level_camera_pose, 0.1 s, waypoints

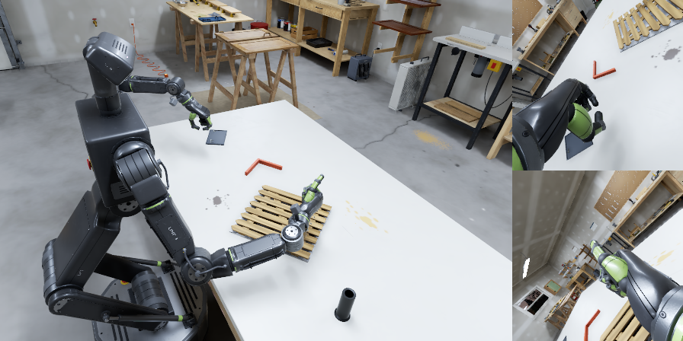R 192 713 916, -24 -11 96, 96 -15 22, 0, tips 66 94 79, 22 35 65, 5 32 58, -12 29 53, -27 35 68. L -220 769 1351, 0 100 -1, -99 0 12, 4, tips 18 -33 106, 18 -61 108, 7 -44 74, -10 -40 66, -21 -39 59. Base. Camera 942, 2 59 81, 100 -4 0
R548678479476489596596485522000t500500500i500500500m500500500r500500500l500500500 L445692588500600499401500512004t500500500i500500500m500500500r500500500l500500500 B500500500

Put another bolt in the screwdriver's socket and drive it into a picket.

R548680479476489597596485522000t498501500i500503497m500504498r500503497l499502498 L445692588500600499401500512003i499500500m500501499l501500500
